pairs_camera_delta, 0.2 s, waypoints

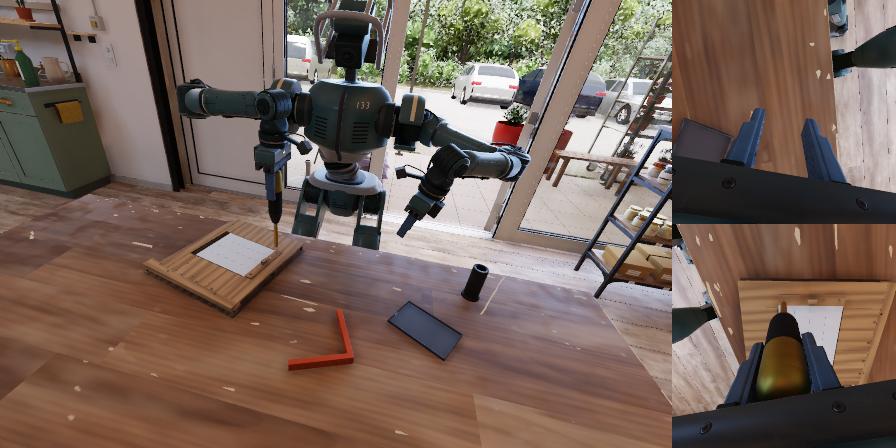R -156 -82 775, -9 85 51, -22 49 -85, 36. L 181 12 798, -34 71 61, 54 -39 75, 38. Base. Camera 563, 8 -86 -51

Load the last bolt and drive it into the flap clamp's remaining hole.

R: position x=+0 y=+2 z=+1 rotation rx=+0.0 ry=+0.0 rz=+0.0 grip=-35 | L: position x=+0 y=+0 z=+0 rotation rx=+0.1 ry=+0.0 rz=+0.0 grip=+5 | base forward=+0 left=+0 turn_left=+0.0
